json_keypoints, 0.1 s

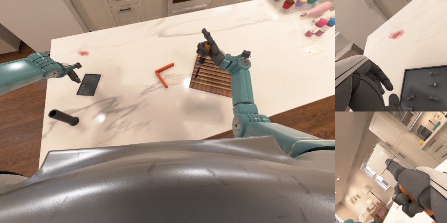R 534 -144 210, -28 95 15, 96 27 11, 0, tips 67 94 79, 22 39 68, 5 34 57. L 565 462 43, 0 0 -100, -83 -56 0, 2, tips 18 -34 106, 18 -59 108, 6 -43 74. Base. Head -4 68. Camera 135 -4 550, 37 -3 -93, -7 -100 0
{"right": {"points": [568.3, -257.8, 191.5, 524.9, -146.8, 208.5, 544.1, -141.5, 210.7], "thumb": [66.7, 94.4, 78.8], "index": [22.2, 39.3, 67.6], "middle": [5.4, 34.2, 56.6]}, "left": {"points": [564.2, 461.7, 163.4, 555.2, 455.3, 43.4, 573.8, 467.8, 43.4], "thumb": [18.0, -33.9, 106.2], "index": [18.2, -59.4, 107.9], "middle": [6.4, -43.2, 74.1]}, "base": [0.0, 0.0, 0.000], "head": [-0.068, 1.186]}

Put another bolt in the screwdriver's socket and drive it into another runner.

{"right": {"points": [568.6, -258.9, 186.7, 525.9, -147.8, 204.7, 545.1, -142.6, 206.8], "thumb": [63.5, 95.9, 79.0], "index": [21.9, 41.1, 61.0], "middle": [5.0, 39.0, 55.0]}, "left": {"points": [564.7, 461.7, 163.0, 555.5, 455.2, 43.0, 574.3, 467.8, 43.0], "thumb": [18.4, -33.6, 106.2], "index": [18.1, -59.2, 107.9], "middle": [6.3, -43.3, 74.3]}, "base": [-0.1, 0.2, 0.000]}
